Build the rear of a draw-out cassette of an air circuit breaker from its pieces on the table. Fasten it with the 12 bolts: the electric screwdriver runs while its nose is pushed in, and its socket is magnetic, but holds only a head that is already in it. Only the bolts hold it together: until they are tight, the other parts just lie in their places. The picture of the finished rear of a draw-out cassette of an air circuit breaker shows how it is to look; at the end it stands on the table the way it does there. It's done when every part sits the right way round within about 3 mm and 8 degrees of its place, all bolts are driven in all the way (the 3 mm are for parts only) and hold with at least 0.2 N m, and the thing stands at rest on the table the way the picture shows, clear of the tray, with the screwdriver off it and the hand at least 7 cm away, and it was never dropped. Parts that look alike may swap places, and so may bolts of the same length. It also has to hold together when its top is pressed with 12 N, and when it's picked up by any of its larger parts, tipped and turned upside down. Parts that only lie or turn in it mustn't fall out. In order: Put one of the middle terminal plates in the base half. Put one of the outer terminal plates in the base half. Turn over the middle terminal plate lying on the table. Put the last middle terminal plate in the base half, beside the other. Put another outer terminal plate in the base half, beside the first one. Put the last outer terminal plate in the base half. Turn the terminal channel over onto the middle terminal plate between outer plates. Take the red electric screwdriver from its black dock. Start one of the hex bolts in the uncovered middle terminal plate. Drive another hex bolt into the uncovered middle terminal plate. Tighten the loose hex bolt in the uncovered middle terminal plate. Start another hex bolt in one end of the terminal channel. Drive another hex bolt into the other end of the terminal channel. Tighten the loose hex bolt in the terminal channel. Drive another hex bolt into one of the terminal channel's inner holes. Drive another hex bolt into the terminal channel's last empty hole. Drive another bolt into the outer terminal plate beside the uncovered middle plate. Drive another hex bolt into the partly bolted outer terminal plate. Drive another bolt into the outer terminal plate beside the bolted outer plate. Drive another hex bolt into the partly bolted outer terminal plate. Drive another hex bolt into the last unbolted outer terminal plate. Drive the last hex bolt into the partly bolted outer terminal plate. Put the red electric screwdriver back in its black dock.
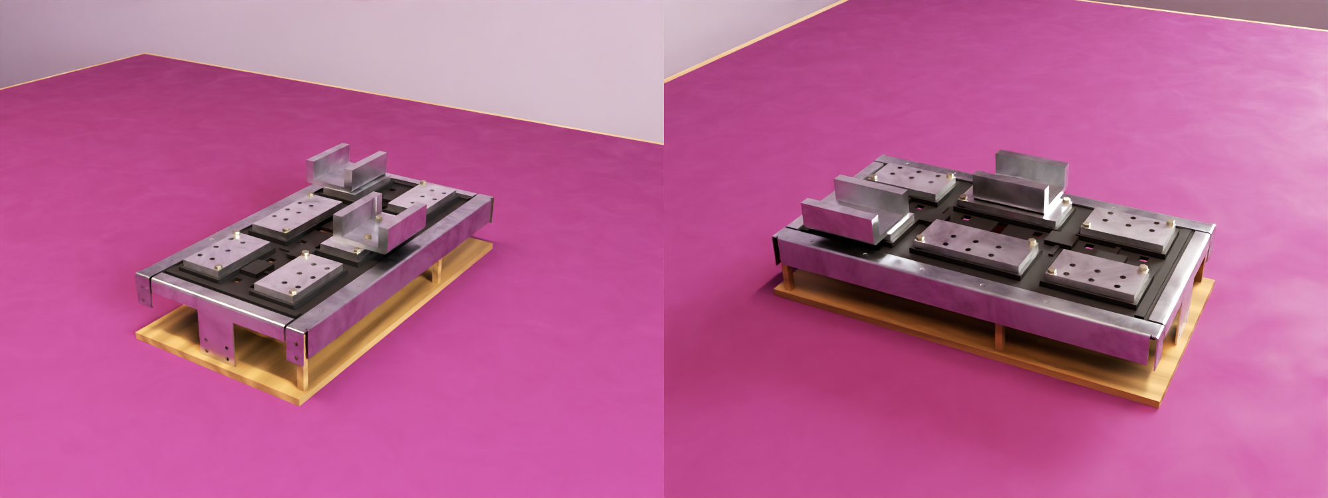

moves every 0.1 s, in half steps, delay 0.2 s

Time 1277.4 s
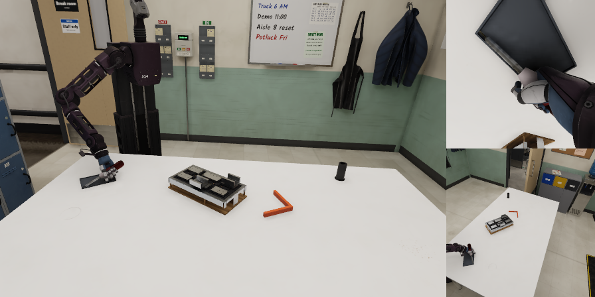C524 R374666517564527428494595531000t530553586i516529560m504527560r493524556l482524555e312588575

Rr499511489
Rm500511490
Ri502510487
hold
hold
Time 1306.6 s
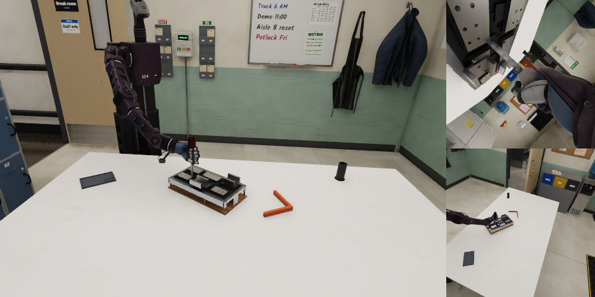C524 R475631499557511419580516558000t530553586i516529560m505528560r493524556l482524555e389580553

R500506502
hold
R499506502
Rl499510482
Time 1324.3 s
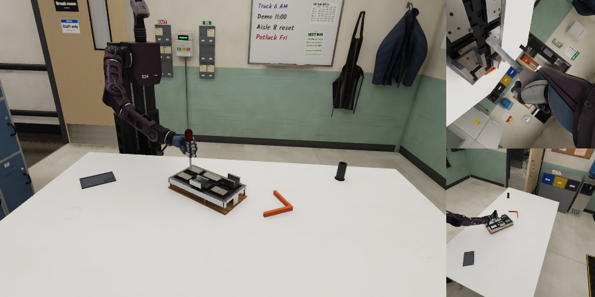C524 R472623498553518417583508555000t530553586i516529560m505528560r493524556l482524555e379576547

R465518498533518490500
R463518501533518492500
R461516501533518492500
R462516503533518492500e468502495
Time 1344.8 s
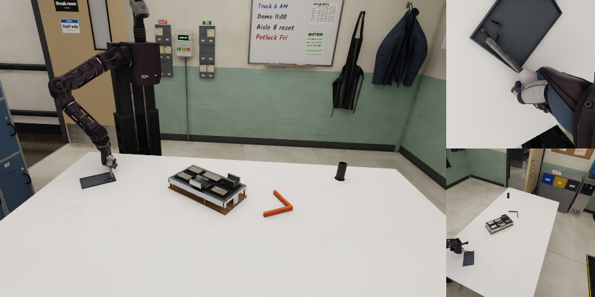C524 R367667555560566545433572482000t530553586i516529560m505528560r493524556l483524555e314572559

R505482505
hold
hold
hold
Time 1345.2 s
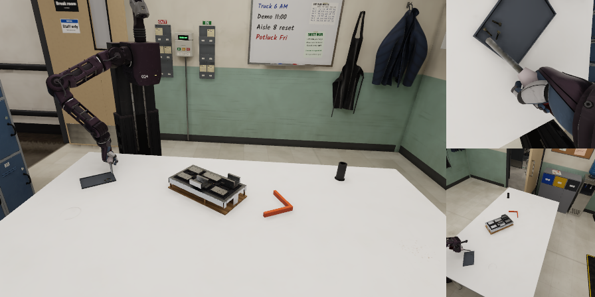C524 R368663556560566545433572482000t530553586i516529560m505528560r493524556l482524555e313569559

hold
hold
Ri502509485
hold
hold
hold
hold
Rl499510484
hold
hold
hold
Ri501509486
Rm500510490
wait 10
Rm499510490l499510483
hold
hold
hold
hold
hold
hold
Rl500511483
Rm500510490
hold
hold
hold
hold
hold
hold
hold
hold
hold
R493500497498494500500
R485502495499488502500
R478504493499486502500
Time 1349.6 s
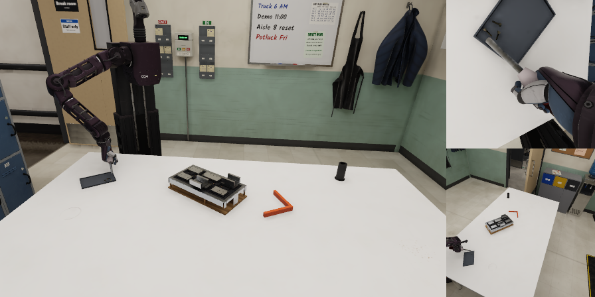C524 R368663556560566545433572482000t530553586i517529560m505528560r493524556l482524555e313569559

R475504491499486502500
R466506487498480500500
R457508483499474502500l499510484
R452510479499472502500
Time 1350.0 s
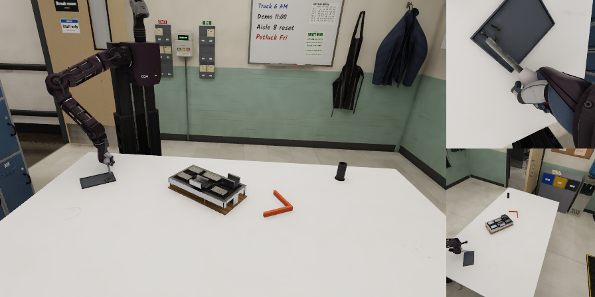C524 R363664554555567550435572475000t530553586i517529560m505528560r493524556l482524555e313568559

R455510476499472502500
R455510474497470503500
R459506475497472503500i500509485
R474504484499482502500
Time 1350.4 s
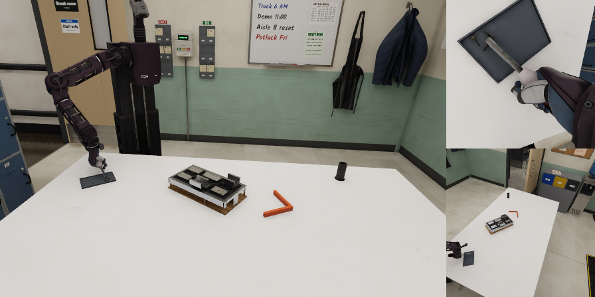C524 R353667550543568560441571462000t530553586i517529560m505528560r493524556l482524555e312568559

R490500494
hold
hold
hold
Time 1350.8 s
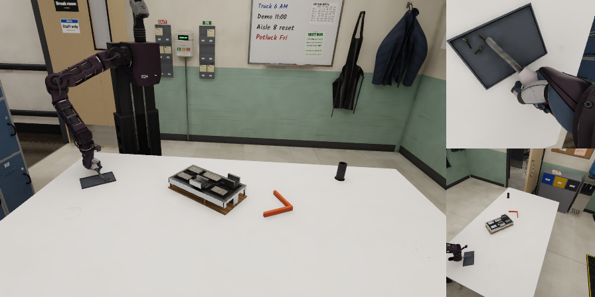C524 R348668547536568563445570456000t530553586i516529560m505528560r493524556l482524555e312568559

Ri501509485
hold
hold
Rl499510483
hold
hold
hold
hold
Rm500510490
hold
Ri502509486
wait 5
R501500504498500500500
R504506507
R504510509
R505508505i501509486l500511483
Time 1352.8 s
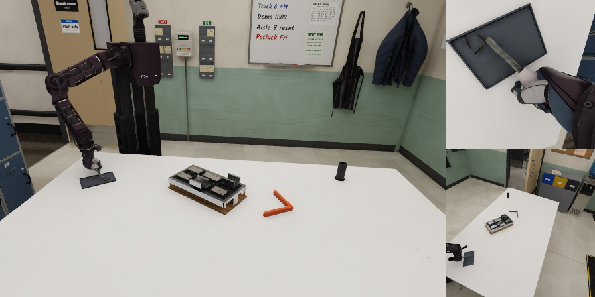C524 R348668547536569563445570455000t530553586i517529560m505528560r493524556l482524555e312568559

R502504501
R502502500
R502502500
R503502497
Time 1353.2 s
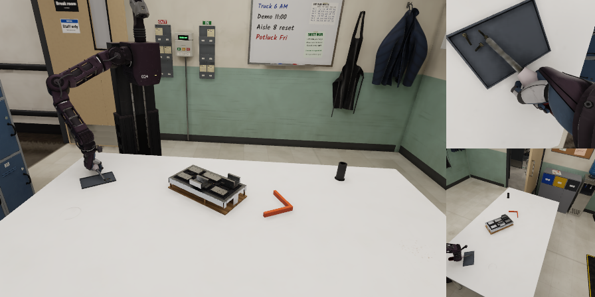C524 R349670548536569563445570455000t530553586i517529560m505528560r493524556l482524555e313570559

R508500498500502502500
R513498503500508502500
R518498508500512502500
R521498509502516501500
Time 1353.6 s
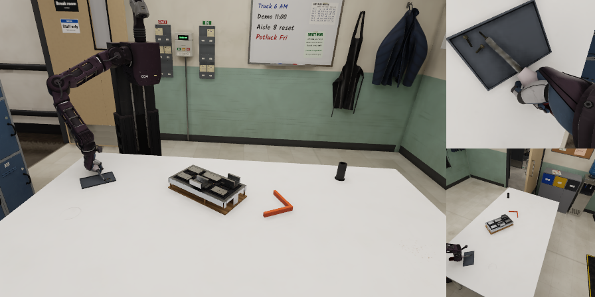C524 R349670547537569562445570455000t530553586i516529560m505528560r493524556l482524555e313570559

R521498509502514501500
R514500507500508500500l499510483
hold
hold
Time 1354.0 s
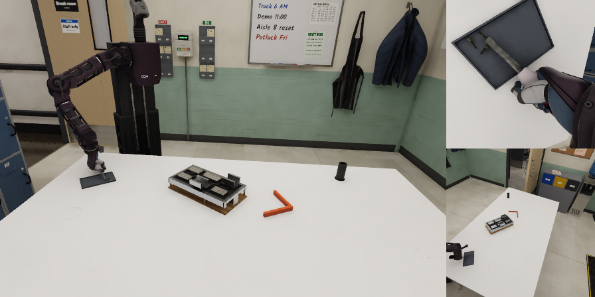C524 R353670549542569559440570461000t530553586i516529560m505528560r493524556l482524555e313571559

hold
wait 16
R500498498500498502500
R492498492501486504500
R487496489501480504500
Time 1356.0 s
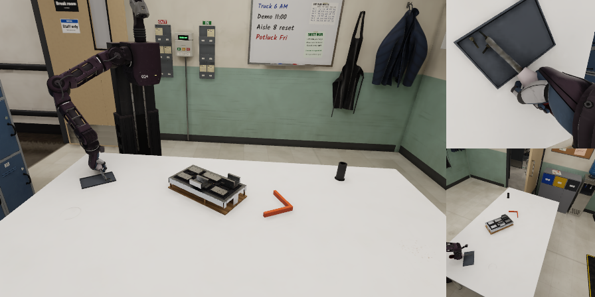C524 R354670549543569558441570461000t530553586i516529560m505528560r493524556l482524555e313571559

R492496492502486500500
R497498497503496497500
R500498502
R499496504502502500500
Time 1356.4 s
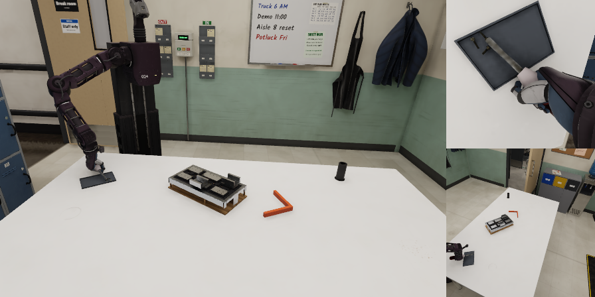C524 R352670547537569562444570456000t530553586i516529560m505528560r493524556l482524555e314571559

R501496506505504495500
R503498503508506490500
R504498501506504490500
R504496499504504493500
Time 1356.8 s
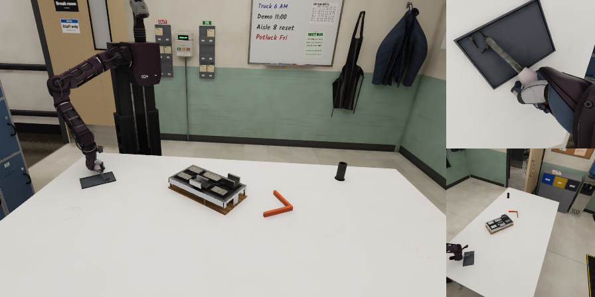C524 R352669548541565564446574459000t530553586i517529560m505528560r493524556l482524555e314571559

R506496499505502495500
R504496499505502497500
R502496501
R499496504501502498500m499511490
